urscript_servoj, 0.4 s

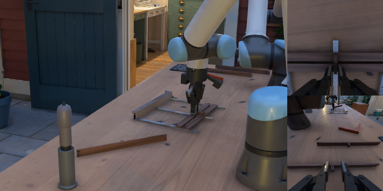R joints -82 31 98 75 79 8, 298 -783 61, 8 82 -57, 100 -9 0, 28. L joints 36 13 126 140 90 -151, 347 42 41, 0 0 -100, 13 99 0, 15. Camera 13 1418 513, 35 -89 -29, -93 -37 1
servoj([-1.4255, 0.5481, 1.7022, 1.3036, 1.3846, 0.1346]) # right
rq_move(172) # right
servoj([0.6310, 0.2313, 2.1988, 2.4372, 1.5628, -2.6415]) # left
rq_move(211) # left

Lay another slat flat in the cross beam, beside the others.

servoj([-1.4238, 0.5604, 1.7057, 1.3196, 1.3833, 0.1356]) # right
rq_move(184) # right
